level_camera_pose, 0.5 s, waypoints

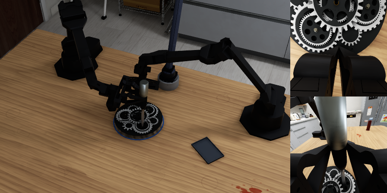R -20 1042 1121, 97 17 -20, -21 3 -98, 30. L -40 1195 1254, -11 96 -25, -98 -7 17, 0. Camera 1231, -1 68 73, 100 1 0
R495761530597517480479503402030 L490799564489596475402493517000

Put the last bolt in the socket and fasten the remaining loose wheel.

R492760533597508476476495403019
